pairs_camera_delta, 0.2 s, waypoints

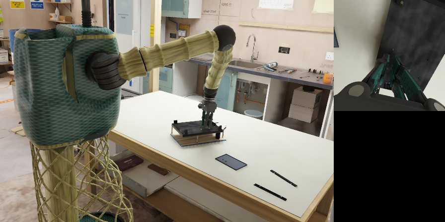R 247 77 1838, -7 94 33, -36 -33 87, 14. Base. Camera 800, 4 -94 -34

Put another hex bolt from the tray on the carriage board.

position x=+1 y=-3 z=-1 | base forward=+0 left=+0 turn_left=+0.0
